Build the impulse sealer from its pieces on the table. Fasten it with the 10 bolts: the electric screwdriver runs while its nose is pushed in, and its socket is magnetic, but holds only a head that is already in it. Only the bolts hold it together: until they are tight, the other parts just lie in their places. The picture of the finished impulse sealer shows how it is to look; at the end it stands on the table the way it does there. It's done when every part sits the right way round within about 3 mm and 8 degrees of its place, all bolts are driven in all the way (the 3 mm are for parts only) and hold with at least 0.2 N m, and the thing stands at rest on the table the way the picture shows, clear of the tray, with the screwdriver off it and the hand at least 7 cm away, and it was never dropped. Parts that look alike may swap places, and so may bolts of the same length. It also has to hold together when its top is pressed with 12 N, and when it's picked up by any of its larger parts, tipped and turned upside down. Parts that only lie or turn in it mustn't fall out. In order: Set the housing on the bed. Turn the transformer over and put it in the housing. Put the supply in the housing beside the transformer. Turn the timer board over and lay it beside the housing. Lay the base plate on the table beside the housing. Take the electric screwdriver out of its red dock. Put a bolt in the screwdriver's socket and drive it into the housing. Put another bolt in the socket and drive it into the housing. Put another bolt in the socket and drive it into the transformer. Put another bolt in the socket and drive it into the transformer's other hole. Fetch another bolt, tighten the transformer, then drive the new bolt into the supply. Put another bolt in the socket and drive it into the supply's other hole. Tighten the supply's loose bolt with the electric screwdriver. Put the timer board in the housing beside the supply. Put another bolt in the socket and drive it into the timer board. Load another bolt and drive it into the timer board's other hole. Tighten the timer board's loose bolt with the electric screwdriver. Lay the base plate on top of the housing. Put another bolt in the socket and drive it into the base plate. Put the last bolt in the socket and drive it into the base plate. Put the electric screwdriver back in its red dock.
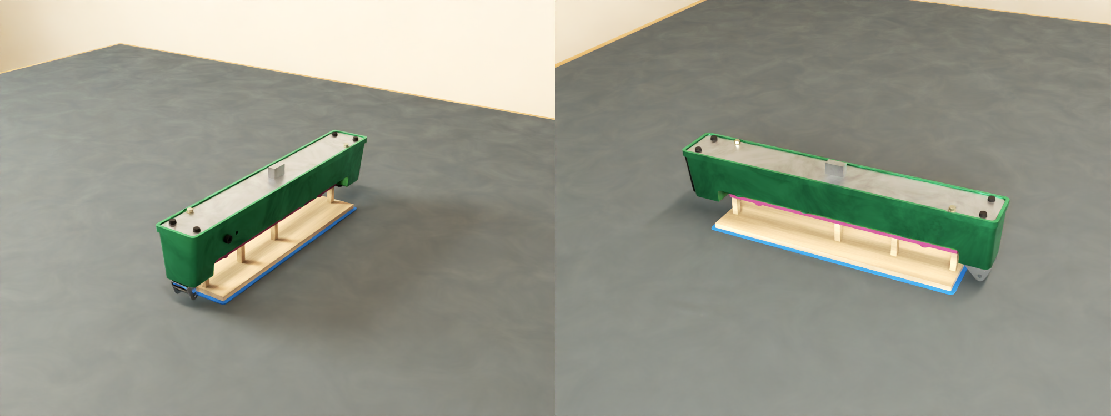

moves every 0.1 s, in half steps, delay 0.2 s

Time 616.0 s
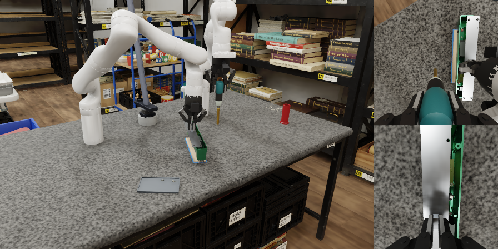C522 R507637566496600502599503514007e447529526 L537596575500600501401500486037e545496650

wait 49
L506498500
L516498502
L535498505
L553498507
L568498508
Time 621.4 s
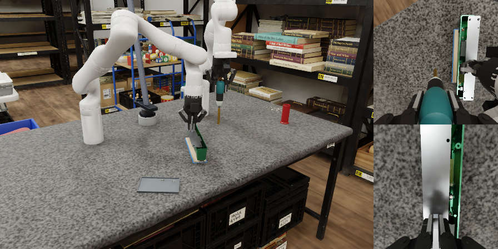C522 R507637566497600502599503514007e447529526 L538596575500600501401500486037e545496650

R504500502 L570498509
R507500503501500503500 L557498508
R510502502 L539498505
R512502503501498503500 L520498504
R514502503
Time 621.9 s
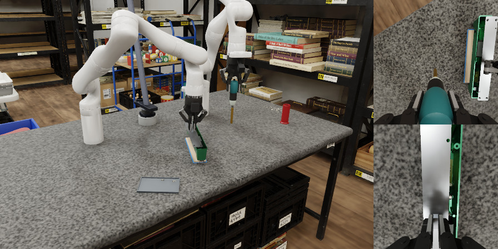C522 R508637566496600502599504514007e448530526 L554596577499600500401499486037e550496653

R512502503 L502498501
R508500501
R504500502502500501500
hold
hold
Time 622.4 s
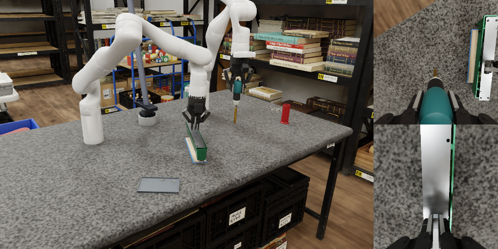C522 R511638567495600503599505515007e451532527 L557596578499600501401500486037e551496653

hold
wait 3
R501500498
R501504498498502499500
R499506497
R499504502
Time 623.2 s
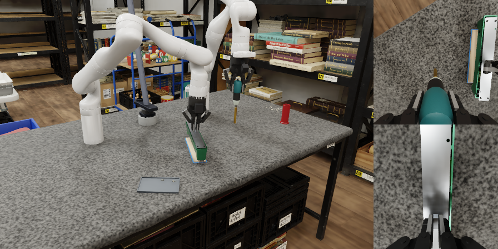C522 R511638567495600503599505515007e451532527 L556596578500600501401500486037e551496653

R500502500
R499504502
R499504497
R500502496
R500502494
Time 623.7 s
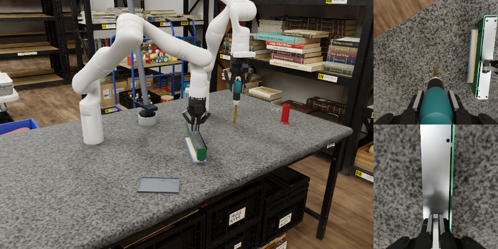C522 R511639567495600502599505514007e451532527 L556596578500600501401500486037e551496653

R500502494
R502504496
R501506498500500500500
R499506497497500501500
R498506499
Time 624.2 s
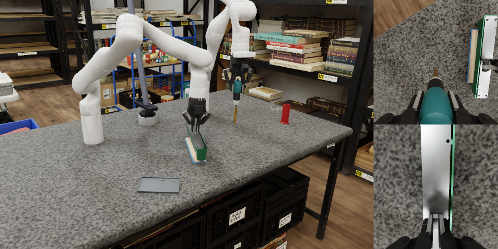C522 R511640566495600502599505514007e451532527 L556596578500600501401500486037e551496653

R500504500498500499500
R501504503
R503504503
R506504502
R506504502
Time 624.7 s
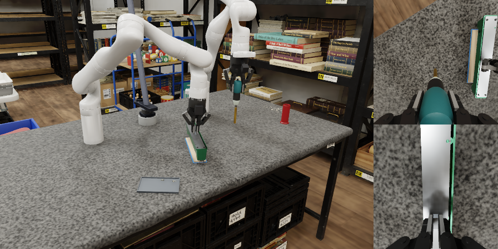C522 R511640566495600501599505514007e452532528 L556596578500600501401500486037e551496653

R504504502499500497500
R504504502500500494500
R501504503501500492500
R499504502500500494500
R500502500499500497500
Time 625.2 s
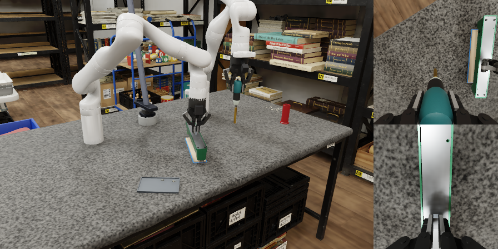C522 R512640566498600501599502514007e452532528 L556596578500600501401500486037e551496653

R500502500498500499500
R498502499
hold
hold
hold
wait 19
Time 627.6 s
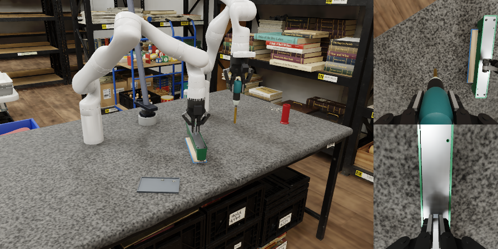C522 R512640566500600501599500514007e450531527 L556596578500600501401500486037e551496653

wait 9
R498502499498500499504
hold
R498504499497500501514
R498504499497500501504
hold
R501498503
R502486501500500500505
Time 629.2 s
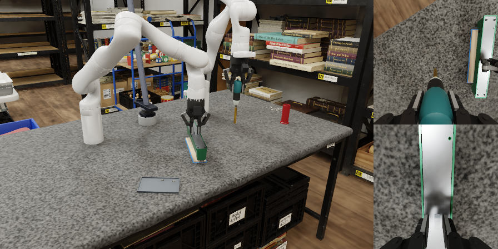C522 R511641566500600500599500514021e450531528 L556596578500600501401500486037e551496653

R500464500
R501446498501504498512e480480501
R500444496501508498500
R498456488503520499500
R495474481503538499497
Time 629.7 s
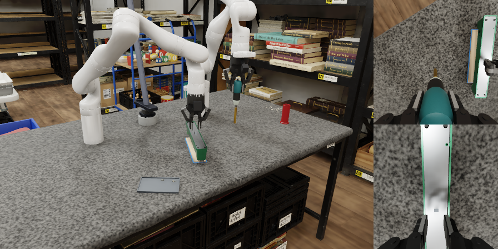C522 R511634566500600500599500513023e448528528 L556596578500600501401500486037e551496653

R491496470504554500494e473472508
R489506463505566498500e469464518
R491510459506572496496
R490510461506572496500
R488510461505572498497
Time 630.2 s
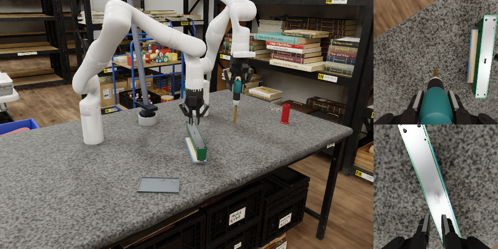C522 R510629560502600502597499475017e441520531 L556596578499600501401500486037e551496653

R488512461505572498500
R490512461506570496500
R490512461508570497500
R488510461507572499500
R490510461507572499500
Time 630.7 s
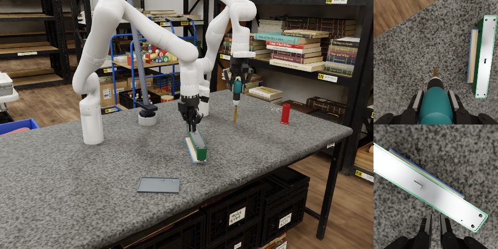C522 R507632550507600504560499420011e434515532 L556596578500600501401500486037e551496653

R488508461510570497503e481490499
R488510461512570498500
R488512461511570500500
R489510463511570500495
R488510461511572500500
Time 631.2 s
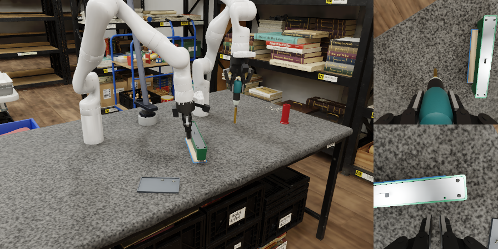C522 R504635539512599507498507400015e429512533 L556596578500600501401500486037e551496653

R488512461513572501500
R490512461513570499500
R491510459513570499500
R488510461514570502500e492502493
R489510463514568502500
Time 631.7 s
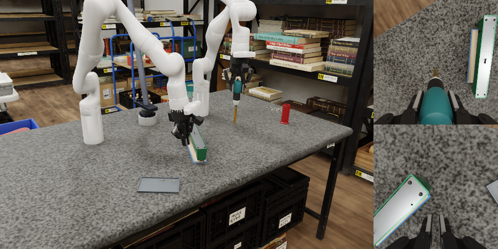C522 R501638529517598508437517424009e427511533 L556596578500600501401500486037e551496653

R487512462516568502500
R487510462516570502500
R488510461516570502500
R490510461517568500500
R490512461519568501500
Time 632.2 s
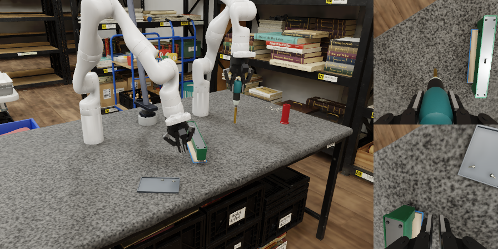C522 R497641519521597510404523481009e426511532 L556596578500600501401500486037e551496653

R490512461520570504500
R489510463520568504500
R488512461520568504500
R487512462522568505500e499512482
R489512463523568503500
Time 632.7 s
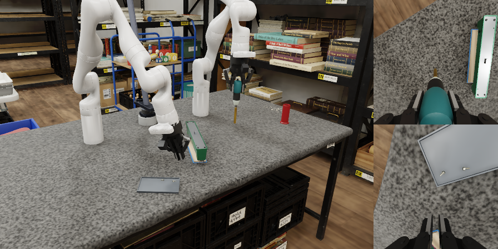C522 R495644508526596512413518546009e427513530 L556596578500600501401500486037e551496653

R489514463521564502500
R491522468518556503500
R495528476512540503500
R496534488504520500500
R499530497
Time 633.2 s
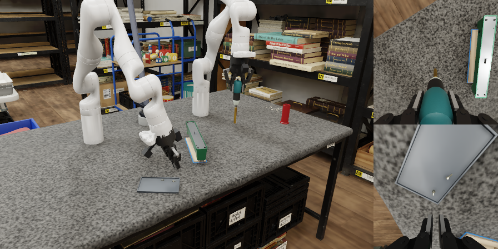C522 R492648499531594514455502589009e427516525 L556596578500600501401500486037e551496653

R500514500500500500500
hold
hold
hold
hold
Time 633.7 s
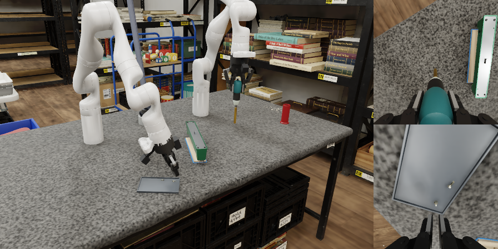C522 R491653497532594513463500593009e428519523 L556596578500600501401500486037e551496653

R500500500
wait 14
R500502500
R500506500
R500510500500498500500
R502516501500496500500
R502520501
R500522500
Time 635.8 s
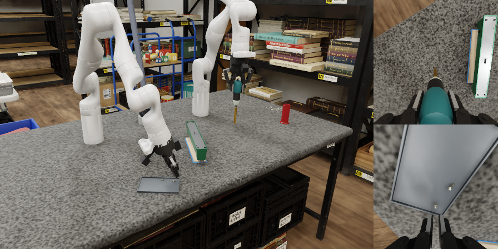C522 R491655497531594513462500592009e429520522 L556596578500600501401500486037e551496653

R500518500
R498512499
R500508500
hold
R500506500500500500495
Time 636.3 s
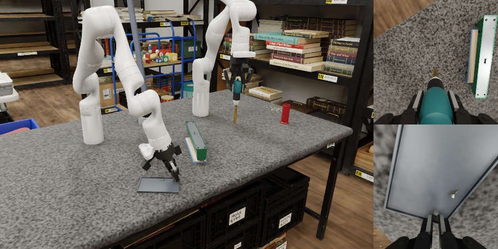C522 R492659497531594514461500592009e430523520 L556596578500600501401500486037e551496653

hold
hold
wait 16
R499496502
R499482502500498500500
R497466507499490497500
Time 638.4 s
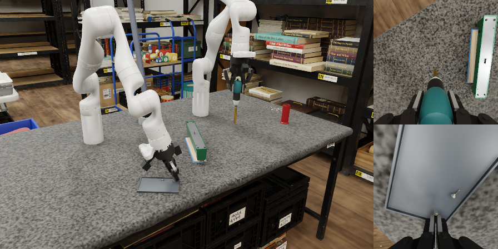C522 R492659497531594513461500592002e430523520 L556596578500600501401500486037e551496653

R495458513497478492500
R488472525494462489500e440488482
R486484535492446484500e418506458
R485490542490438481500e412518447
R483492541491438479500
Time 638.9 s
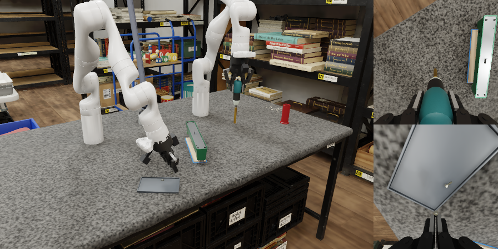C522 R490652501534593517443506582002e423519520 L556596578499600501401500486037e551496653

R484492539489440478500
R482494540489442478500
R484492539490442477500
R484494539490442477500
R482494540489442474500
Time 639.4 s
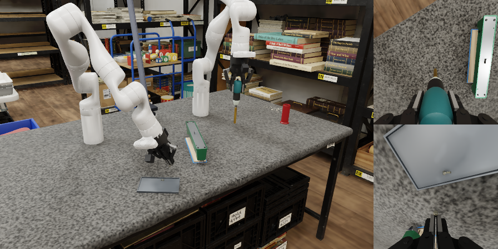C522 R485649512538588528411527537002e404523510 L556596578499600501401500486037e551496653

R483492543488442471500
R481494542488444471500e437542468
R483492543487442469500 L494498500500498500500
R482492540486442466500 L484498498500496500500
R483492543486442464500 L464498494500494500500e494498498
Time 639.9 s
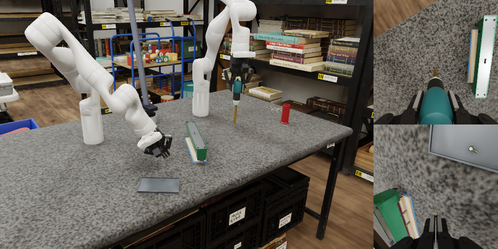C522 R481648523541582540415550484002e390531502 L556596578499600501401500486037e551496653

R482494544487444462500 L443496492500490500500
R482492544484444459500 L419496491501486498500
R480492544482444458500 L403492489501484498500
R479490546483444456500 L395492487500482500500
R479492546483446456500 L393494487499482502500
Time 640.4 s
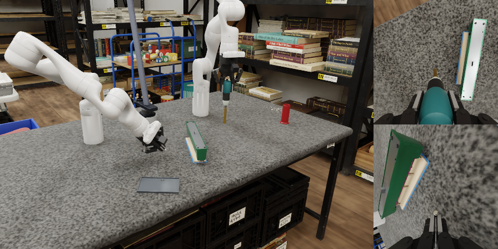C522 R476645534544574551458567439002e374545495 L542596576500600501403500477037e547496651

R479492546484448455500 L393496487499482502500
R482492544485448453500 L393496487500482500500
R482490544483450452500 L393494487500482500500
R484490545482452449500e461592490 L393494487500482500500
R481490546482454448500 L396494486500480500500
